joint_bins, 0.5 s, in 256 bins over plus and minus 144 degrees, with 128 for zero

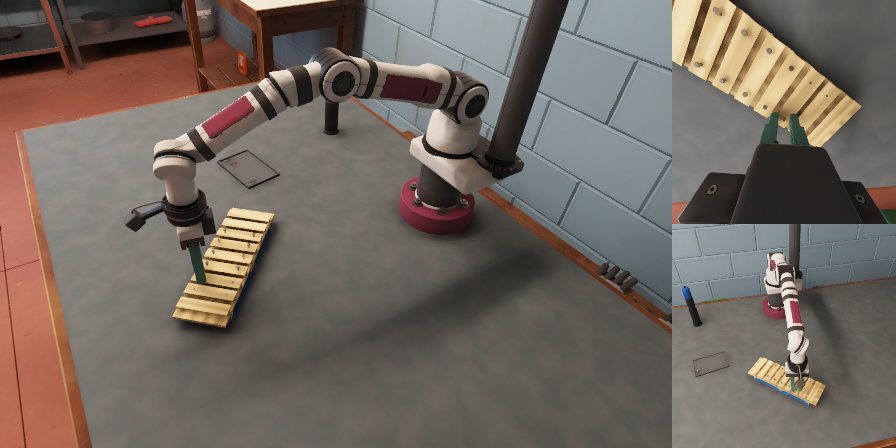R joints 4 67 49 -21 76 167, 552 -39 47, 0 0 -100, 21 98 0, 16. Camera 667 580 685, -42 -63 -66, -85 53 4

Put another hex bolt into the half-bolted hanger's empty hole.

129 127 128 127 130 125 51
